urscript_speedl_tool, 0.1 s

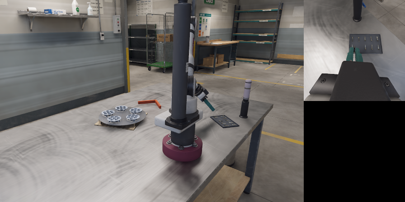R 339 442 1139, 65 74 17, 17 7 -98, 6. Camera 510, 0 33 94, 100 1 0

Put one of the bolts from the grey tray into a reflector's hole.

speedl(in_tool([-0.071, -0.119, -0.171, 0.43, -0.41, 0.11]), a=5)
rq_move(245)
